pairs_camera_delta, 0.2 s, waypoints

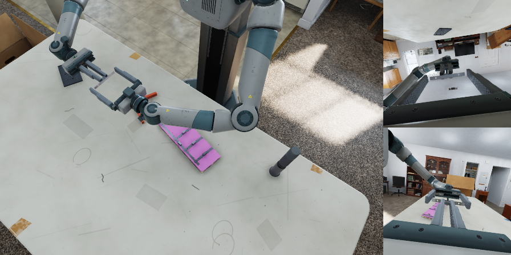R -367 -205 1035, 80 53 -27, -59 70 -39, 17. L -351 -192 1028, -80 -54 26, -60 70 -39, 124. Base. Camera 1056, 3 -47 -88

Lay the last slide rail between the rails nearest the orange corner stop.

R: position x=+0 y=+0 z=+0 rotation rx=+0.0 ry=-0.1 rz=+0.1 grip=-17 | L: position x=+2 y=+1 z=+0 | base forward=+0 left=+0 turn_left=+0.0
